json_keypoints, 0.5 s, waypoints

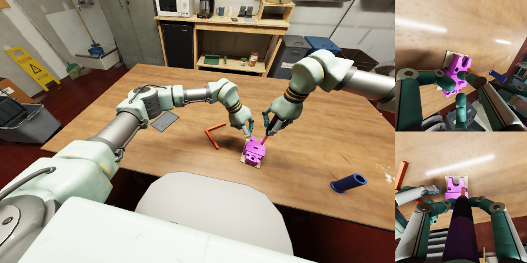R 499 -199 161, 1 2 -100, -70 -71 -3, 26, tips 0 -19 145, 20 12 146, -17 11 146. L 525 -133 93, 0 -60 -80, 64 -62 47, 10, tips 0 0 147, 16 -9 108, -16 -10 108. Base. Camera 96 17 564, 62 14 -78, 22 -98 0
{"right": {"points": [497.2, -201.6, 280.8, 515.0, -182.5, 161.4, 482.8, -215.5, 160.2], "thumb": [0.0, -19.4, 145.3], "index": [19.7, 11.7, 145.7], "middle": [-17.5, 11.2, 145.5]}, "left": {"points": [524.9, -60.4, 188.9, 534.3, -141.8, 100.0, 515.5, -123.6, 86.2], "thumb": [0.0, -0.5, 146.6], "index": [16.3, -9.3, 108.5], "middle": [-16.4, -9.7, 108.2]}, "base": [0.0, 0.0, 0.000]}

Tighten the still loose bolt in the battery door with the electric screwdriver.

{"right": {"points": [497.5, -203.6, 259.5, 509.0, -189.5, 139.8, 487.3, -211.8, 139.2], "thumb": [0.0, -0.4, 135.1], "index": [-7.3, -4.6, 129.3], "middle": [7.7, -4.2, 128.9]}, "left": {"points": [526.4, -61.5, 187.6, 535.7, -142.9, 98.7, 517.2, -124.9, 85.0], "thumb": [0.0, 0.3, 146.1], "index": [16.7, -9.4, 109.0], "middle": [-16.5, -9.8, 108.1]}, "base": [0.1, 0.5, 0.000]}
